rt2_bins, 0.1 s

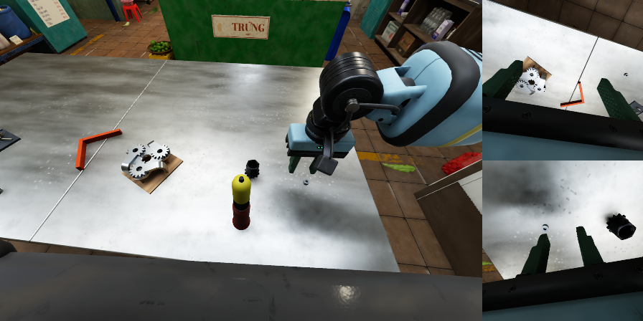R 436 -135 121, 0 0 -100, 0 100 0, 40. L 292 406 315, 1 1 -100, 0 100 1, 110. Base. Camera 210 3 463, 58 3 -82, 5 -100 0

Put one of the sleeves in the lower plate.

0 132 118 117 128 128 128 162 128 128 128 128 128 128 0 128 128 128
